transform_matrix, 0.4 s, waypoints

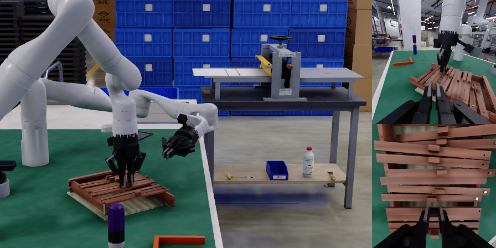R 437 -89 86, 1 0 -100, 82 57 1, 17. L 565 57 123, -47 -87 -18, -89 46 8, 6. Camera 585 -1731 669, 2 97 -24, 100 -2 0
right matrix: -0.568 0.823 0.009 0.437 0.823 0.568 0.001 -0.089 -0.005 0.008 -1.000 0.086; gripper: 0.017
left matrix: -0.017 -0.885 -0.465 0.565 -0.197 0.459 -0.866 0.057 0.980 0.077 -0.182 0.123; gripper: 0.006

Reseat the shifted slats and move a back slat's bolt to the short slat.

right matrix: -0.568 0.823 0.012 0.437 0.823 0.568 0.001 -0.089 -0.006 0.011 -1.000 0.078; gripper: 0.012
left gripper: 0.000
